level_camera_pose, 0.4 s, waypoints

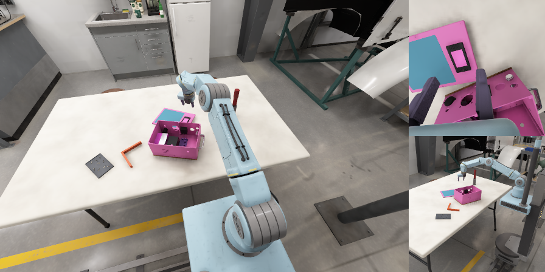R -79 632 764, 11 98 15, 92 -5 -38, 57. Base. Camera 1561, 0 78 63, 100 0 0
R480658441511598515592495462057 B500500500

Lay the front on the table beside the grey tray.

R471676439511598514593496463060
